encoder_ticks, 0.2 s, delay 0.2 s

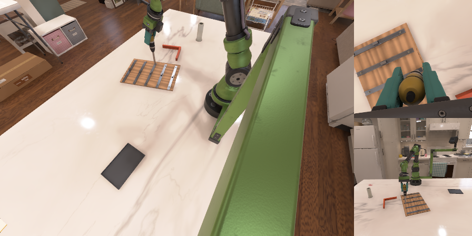R joints -16 22 -38 104 22 47 125, 473 -96 158, 40 3 -92, 4 -100 -1, 33. Camera 12 442 530, 24 -44 -87, -88 -48 0
1863,2299,1618,3235,2301,2578,3475,33

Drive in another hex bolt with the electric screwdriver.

1865,2298,1621,3241,2309,2568,3472,22
